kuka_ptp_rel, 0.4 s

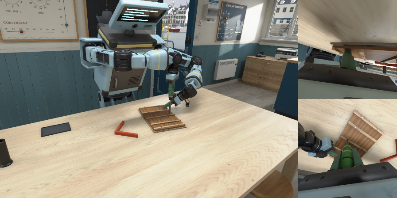R joints 115 -5 -89 82 -90 91 56, 438 109 945, 0 0 -100, 50 -86 0, 30. L joints 91 53 -99 103 -57 67 78, 326 167 790, -55 -55 -63, 71 -70 0, 0. Torso joints 419. Base. Camera 1241 -632 1321, -76 54 -37, 57 82 3

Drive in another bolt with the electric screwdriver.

R: GRIP(0.2)
